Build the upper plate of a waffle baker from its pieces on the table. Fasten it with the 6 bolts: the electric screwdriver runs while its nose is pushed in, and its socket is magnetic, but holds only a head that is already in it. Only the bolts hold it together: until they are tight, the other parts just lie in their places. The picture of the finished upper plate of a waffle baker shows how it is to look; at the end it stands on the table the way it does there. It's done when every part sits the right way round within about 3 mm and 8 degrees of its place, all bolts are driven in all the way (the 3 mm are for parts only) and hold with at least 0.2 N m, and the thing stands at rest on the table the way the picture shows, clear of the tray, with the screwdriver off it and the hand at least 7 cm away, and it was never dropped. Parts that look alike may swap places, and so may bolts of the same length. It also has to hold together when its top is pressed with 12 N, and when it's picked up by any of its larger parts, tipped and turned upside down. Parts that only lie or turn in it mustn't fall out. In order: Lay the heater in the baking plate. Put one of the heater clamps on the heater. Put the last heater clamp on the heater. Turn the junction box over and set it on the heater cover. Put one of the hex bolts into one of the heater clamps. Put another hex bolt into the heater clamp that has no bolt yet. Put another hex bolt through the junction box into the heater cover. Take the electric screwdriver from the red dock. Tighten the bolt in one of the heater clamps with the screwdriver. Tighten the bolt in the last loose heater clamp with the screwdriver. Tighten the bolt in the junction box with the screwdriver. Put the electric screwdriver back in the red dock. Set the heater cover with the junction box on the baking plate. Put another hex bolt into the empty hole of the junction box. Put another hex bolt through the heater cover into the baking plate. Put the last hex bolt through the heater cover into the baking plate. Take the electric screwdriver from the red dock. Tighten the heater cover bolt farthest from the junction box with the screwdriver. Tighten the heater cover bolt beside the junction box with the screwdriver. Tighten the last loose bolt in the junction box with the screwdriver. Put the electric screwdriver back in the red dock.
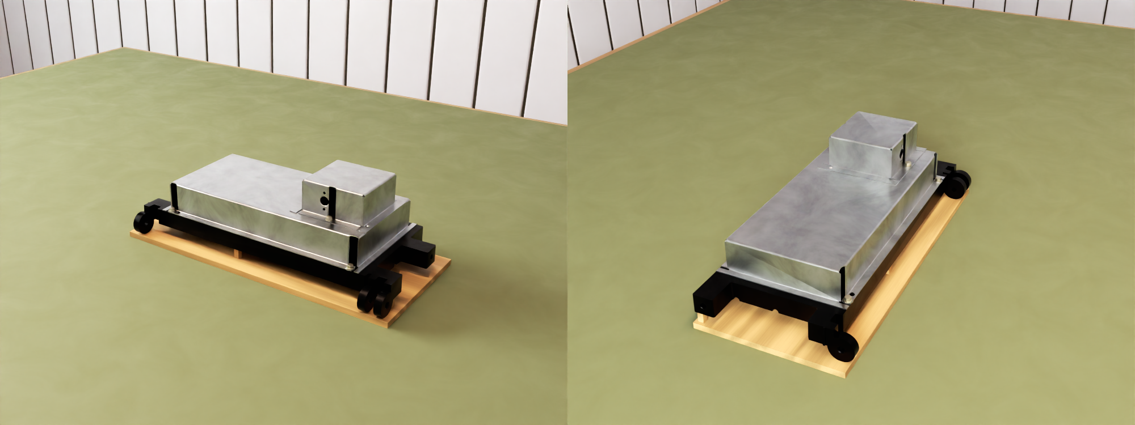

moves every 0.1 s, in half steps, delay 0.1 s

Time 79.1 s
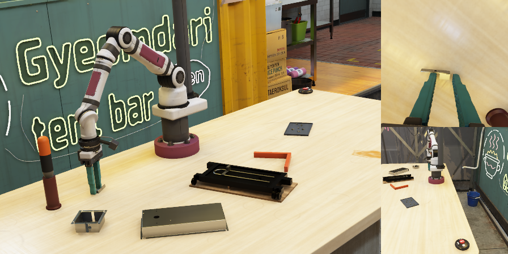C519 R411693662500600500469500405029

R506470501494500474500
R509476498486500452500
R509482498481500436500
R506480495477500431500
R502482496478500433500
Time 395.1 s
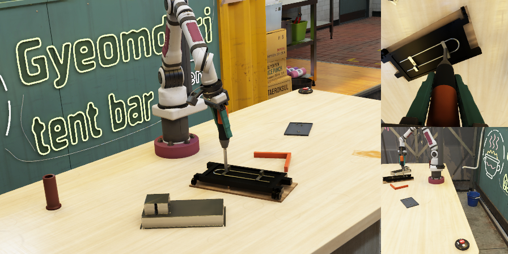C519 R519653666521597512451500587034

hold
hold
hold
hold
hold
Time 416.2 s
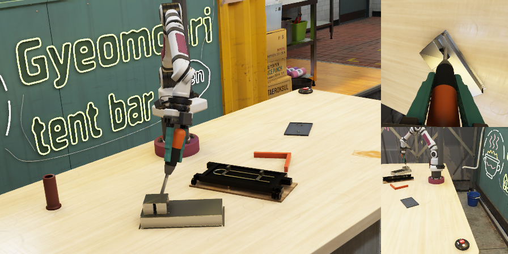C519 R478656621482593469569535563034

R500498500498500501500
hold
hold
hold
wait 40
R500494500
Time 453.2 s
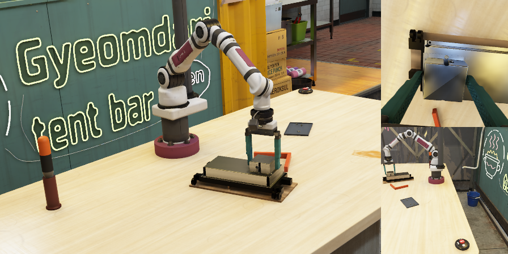C519 R546675649500600500414500550079

R498470501
R501452504502510499500
R506444513504528492500
R514458533505548488500
R523484556509562482500
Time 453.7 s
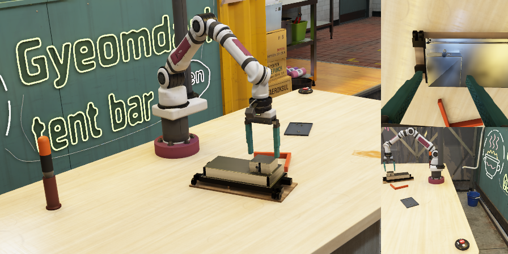C519 R547664652505600501425503566079

R530504574513570481500
R535512580515572480500
R536514582518572480460
R533514581522570482460
R532514583526570481460
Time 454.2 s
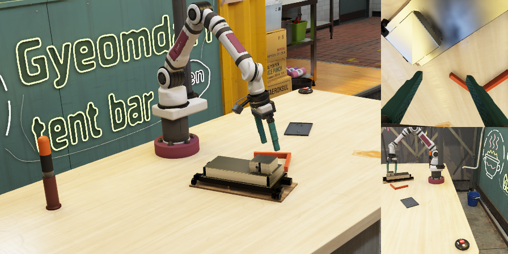C519 R556667672524597504480501598073

R533514584529570481460
R532514583530568483460
R532516583533566483467
R532516580534564485500
R530514574534560485500
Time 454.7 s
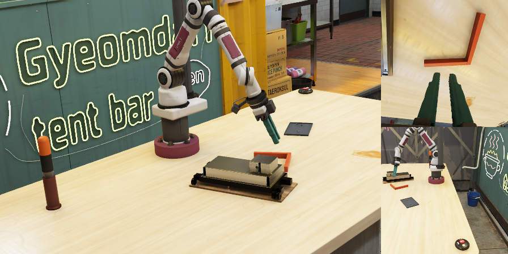C519 R565671693542590508538475589011

R526512569533554486500
R525512565534550488500
R525512565537548488500
R528512568538550487500
R529512572541552487500
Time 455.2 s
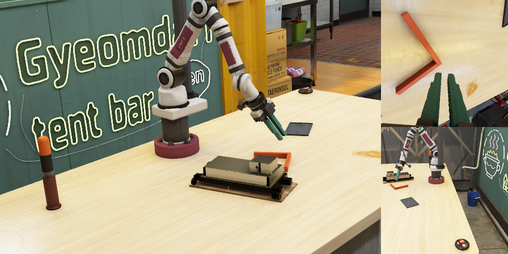C519 R572674710556582511568447551011

R531512578547554487500
R532512580551554486500
R532514580554552487500
R532514580555550488500
R532514580558548489500
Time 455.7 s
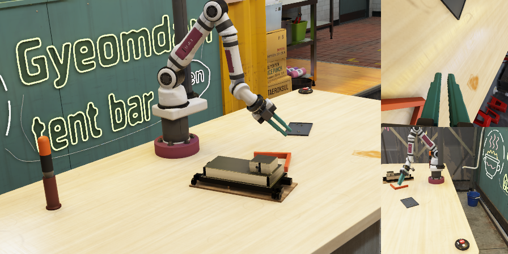C519 R580677730570570514571431487011

R532512580559548487500
R532512580561546489500
R533512581564542489500
R532512583565540488500
R529512582566538489500
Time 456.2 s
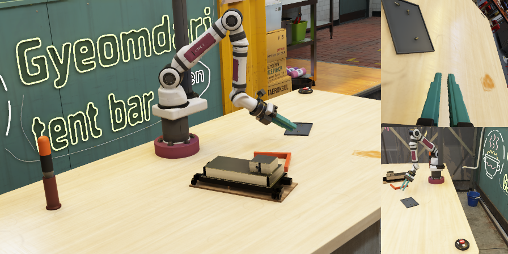C519 R588680751583554516547449428011

R528510581566534489500
R527510576562530490500
R522510567556524493500
R516512554546518493500
R512514540535512495500
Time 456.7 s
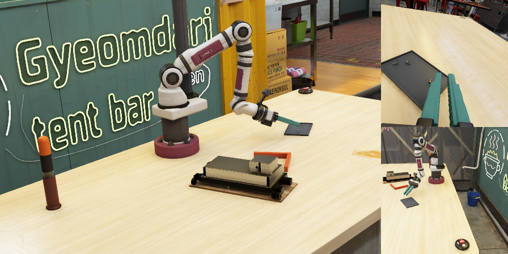C519 R595683769591539517522492403011

R508518525520506496500
R504520515
R502518509
R501516502500500500500
R500512500
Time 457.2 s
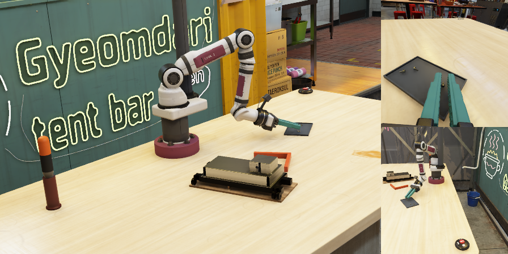C519 R596688772592535518519500402011

R500508500
R498506501
hold
hold
R500502500
hold
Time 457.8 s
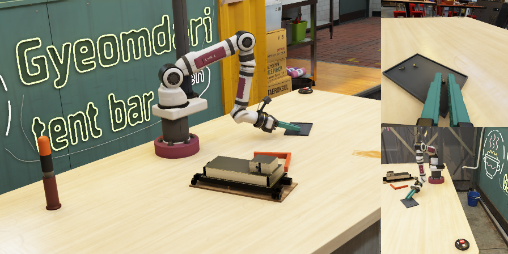C519 R596689773592535518519500402011

hold
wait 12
R501502502500506500500
R501504502500510500500
R500506500500508500500
hold
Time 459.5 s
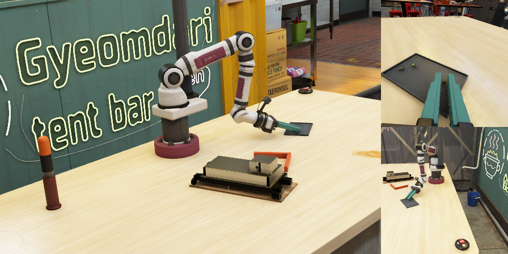C519 R596690773592535514515501401011

R500504500
R501504502
hold
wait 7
R500500500500500500497
hold
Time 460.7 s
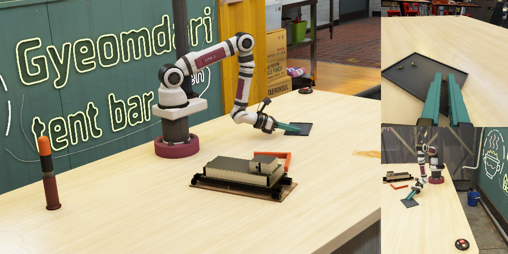C519 R596691773593535513514501401011

hold
R500500500500500500497
hold
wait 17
R500498500
R498482501504498502500
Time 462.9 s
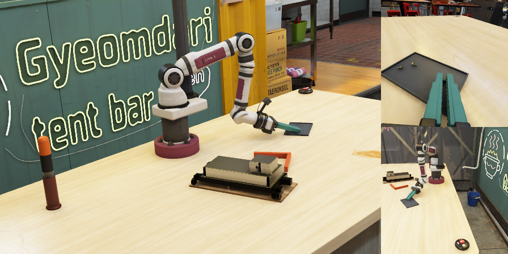C519 R596691773593535513514501401006

R497464497511494504500
R491456476522492508500
R482460453530490514500
R476470437534492516500
R474482431534494516500
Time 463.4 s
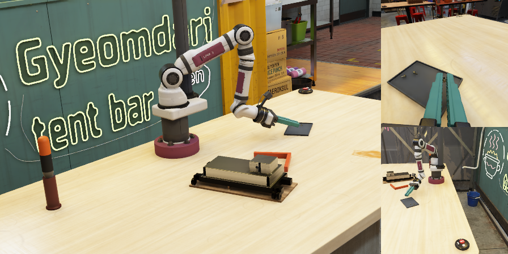C519 R593682767589539525519519404006

R474488428533494515500
R479486427530494511500
R478486423528492508500
R474484418524490507500
R470482413517486504500
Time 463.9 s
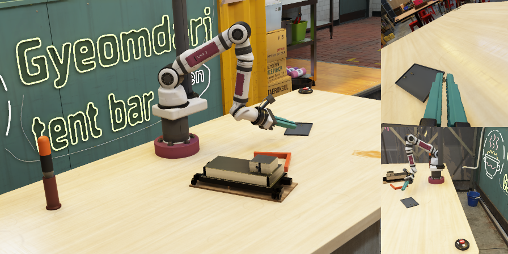C519 R586678748582539541521546414006

R469482412510480502500
R468484407498474501500
R465486404486468501500
R462488404473460504500
R461492402461456509500
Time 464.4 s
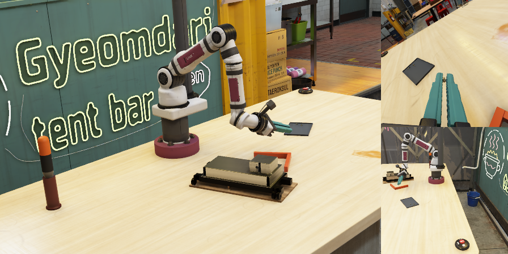C519 R577673724570541558539547421006

R459494399449456514500
R459496399443456519500
R460496398441458523500
R461494400438460525500
R463494398436464527500
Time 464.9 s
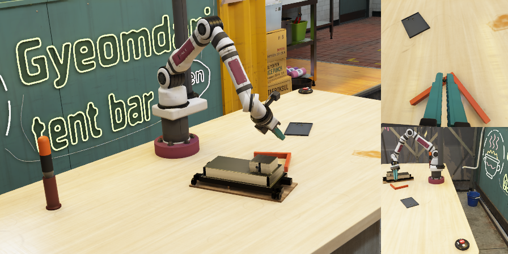C519 R566672698538576553565519426006

R466492396436466529500
R468490395436468532500
R468488395437472531500
R472486406445476527500
R476488421454480523500
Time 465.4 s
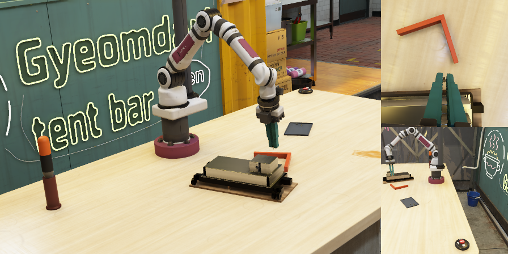C519 R556669671505599510581502442006

R483500442467486517500
R487512459480492511500
R492520478492496506500
R495520488
R498518494
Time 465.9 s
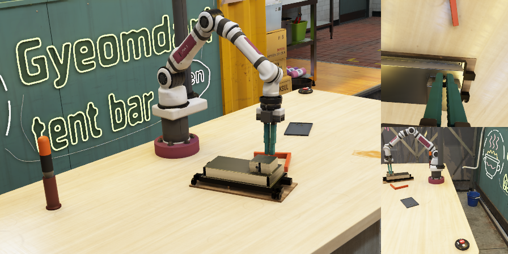C519 R552671659494599491586500449006

R499514496
R499510498498500501500
R499508498
R499506498
R499504498
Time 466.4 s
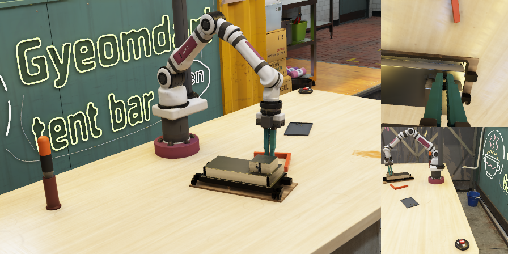C519 R552674658493599490586501449006

hold
hold
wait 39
R502502499
R502504499
R500506500
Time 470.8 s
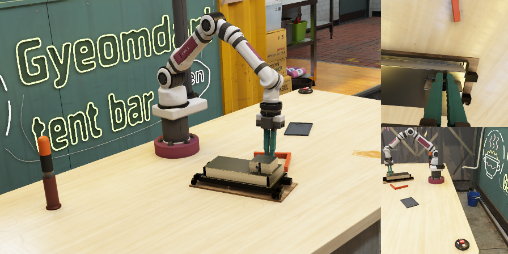C519 R552675658493599490586501449006

R498506501
hold
R500504500
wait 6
R500502500
R500498500
R499496498
hold
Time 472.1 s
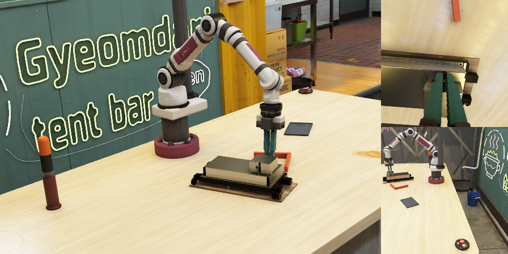C519 R552675658493599490586501449006

R499500498499500498500
R499502498496500498500
R500504500499500498500
R501502502506500501500
R498502501505500503500
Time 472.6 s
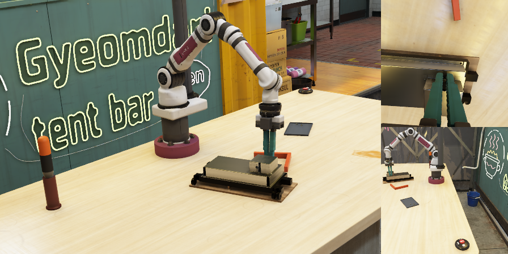C519 R551675658494599489586499449006

R499502498498500504500
hold
R500502500499500498500
hold
hold
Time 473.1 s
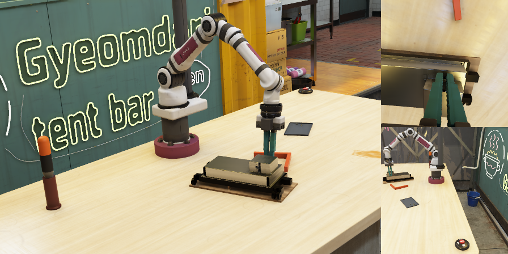C519 R551676658493599490586501449006

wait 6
R500502500
R500504500499500498500
hold
R502502499
R500504500
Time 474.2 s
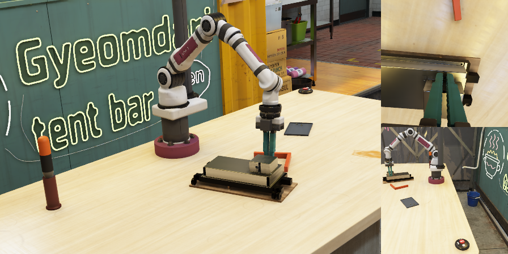C519 R551676658494599489586500449006

R500504500
hold
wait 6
R501502502500500500507
hold
hold
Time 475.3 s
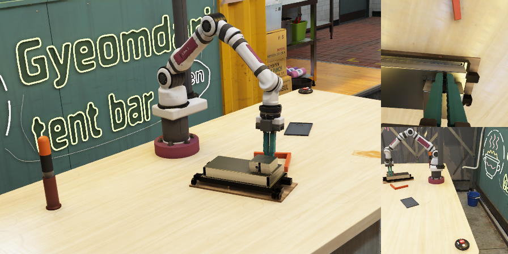C519 R551677658493599489586500449013

hold
hold
hold
hold
hold
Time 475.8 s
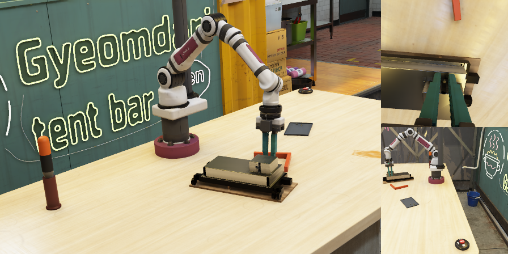C519 R551677658494599489586500449013

hold
hold
hold
hold
hold
